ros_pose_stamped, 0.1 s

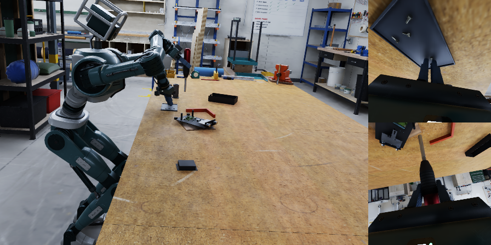R 486 -25 289, 78 13 -61, -16 99 1, 34. L 406 236 18, 31 33 -89, -73 68 0, 8. Base. Camera 413 -1718 511, 4 95 -30, 100 -2 6
right_pose: {position: {x: 0.4860, y: -0.0249, z: 0.2885}, orientation: {x: -0.071, y: 0.895, z: 0.040, w: 0.438}}
right_gripper: {position: 0.0335}
left_pose: {position: {x: 0.4059, y: 0.2357, z: 0.0182}, orientation: {x: -0.388, y: 0.891, z: 0.092, w: 0.215}}
left_gripper: {position: 0.0077}
base: {forward: 0.0000, left: 0.0000, turn_left: 0.000}

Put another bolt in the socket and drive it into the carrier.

right_pose: {position: {x: 0.4856, y: -0.0249, z: 0.2895}, orientation: {x: -0.071, y: 0.895, z: 0.041, w: 0.439}}
right_gripper: {position: 0.0001}
left_pose: {position: {x: 0.4058, y: 0.2358, z: 0.0182}, orientation: {x: -0.388, y: 0.891, z: 0.092, w: 0.215}}
left_gripper: {position: 0.0000}
